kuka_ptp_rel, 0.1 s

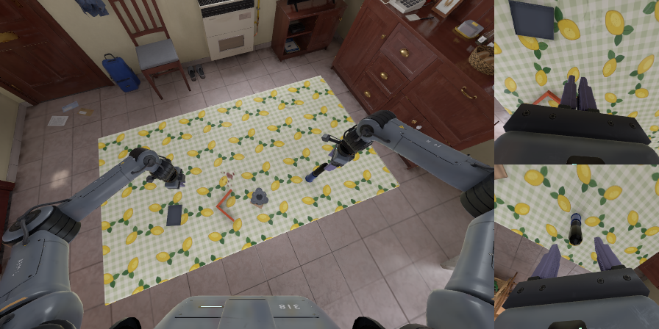R joints 80 53 -103 82 -68 -3 -126, 504 -386 277, 0 0 -100, 91 -42 0, 66. L joints 43 50 -68 86 -70 -27 25, 428 330 172, -1 0 -100, 100 0 -1, 9. Torso joints 716. Base. Head 0 69. Camera 216 0 983, 36 0 -93, 0 -100 0

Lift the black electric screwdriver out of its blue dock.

R: PTP_REL {A1 -0.54, A2 -0.31, A3 -0.15, A4 -0.60, A5 0.64, A6 -0.07, A7 -0.51}
R: GRIP(50.5)
L: GRIP(9.7)
